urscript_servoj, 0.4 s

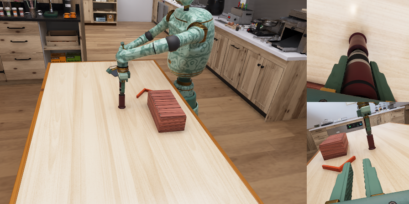R joints 39 43 -53 80 -46 67 -127, 479 -117 910, 9 100 0, 100 -9 0, 18. L joints 99 41 -116 65 -101 81 -2, 582 354 892, 0 0 -100, 0 -100 0, 33. Torso joints 326. Base. Camera 794 1638 1575, -27 -82 -51, -96 27 7
servoj([0.6752, 0.7424, -0.9316, 1.3955, -0.8111, 1.1775, -2.2115]) # right
rq_move(214) # right
servoj([1.7314, 0.7161, -2.0172, 1.1372, -1.7628, 1.4183, -0.0351]) # left
rq_move(177) # left
set_torso([0.326])
set_base([0.000, 0.000, 0.0000])

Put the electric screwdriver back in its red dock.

servoj([0.6753, 0.7424, -0.9317, 1.3951, -0.8112, 1.1783, -2.2119]) # right
servoj([1.7191, 0.7141, -2.0151, 1.1317, -1.7628, 1.4069, -0.0324]) # left
rq_move(255) # left
set_base([0.000, 0.000, -0.0007])
